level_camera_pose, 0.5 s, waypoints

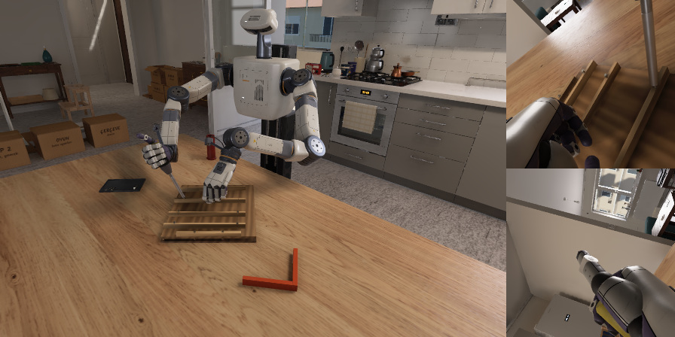R -264 325 837, 65 -47 -59, -67 0 -74, 0, tips 68 94 80, 21 43 84, 5 41 81, -11 39 78, -29 45 75. L -118 521 838, 0 100 0, 51 0 86, 4, tips 17 -33 106, 18 -61 108, 6 -43 74, -10 -40 66, -22 -39 59. Base. Camera 564, 1 43 90, 100 -1 0
R434581459565453441433500426000t500500500i500500500m500500500r500500500l500500500 L471630459500600500551500586004t500500500i500500500m500500500r500500500l500500500 B500500500

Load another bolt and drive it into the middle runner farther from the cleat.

R430581459561448440433506426000t497501501i500499496m500501495r500500494l500500498 Li500499500
